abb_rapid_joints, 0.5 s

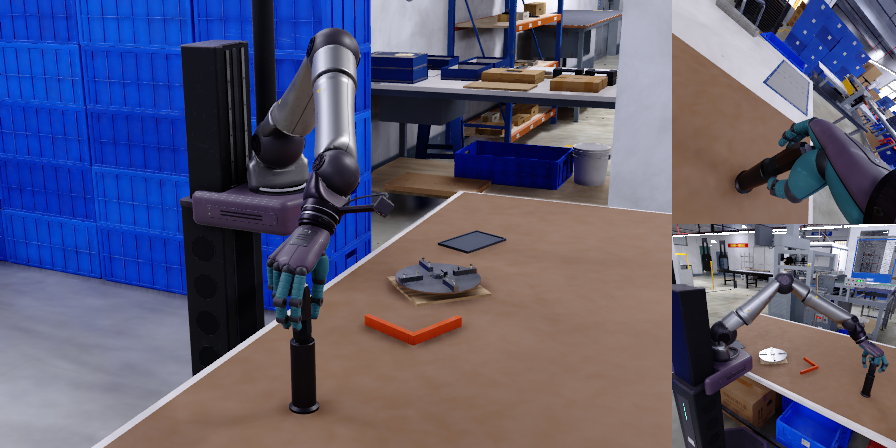R joints 36 52 -25 69 -19 31 59, 433 -578 156, -1 -11 -99, -4 -99 11, 50, tips 15 15 124, 24 79 126, 6 79 125, -10 40 66, -21 39 59. Torso joints 635. Base. Camera 1046 -1686 682, -43 86 -29, 90 44 -1
MoveAbsJ [36.3,51.8,-25.4,69.5,-19.2,30.8,59.4], vmax, fine, tool0;
g_MoveTo 49.6;
Set_thumb [15.0,14.7,124.4];
Set_index [23.6,79.2,125.5];
Set_middle [6.1,79.4,124.9];
Set_ring [-9.7,40.0,65.7];
Set_little [-20.9,39.1,59.2];
Set_torso [634.6];
Set_base [0.0,0.0,0.0];

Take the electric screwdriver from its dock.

MoveAbsJ [36.0,52.3,-25.7,69.8,-19.2,30.2,59.9], vmax, fine, tool0;
g_MoveTo 49.9;
Set_thumb [15.1,14.3,124.5];
Set_index [23.6,79.4,125.6];
Set_middle [6.0,79.6,124.9];
Set_ring [-9.7,40.0,65.8];
Set_little [-20.8,39.1,59.3];
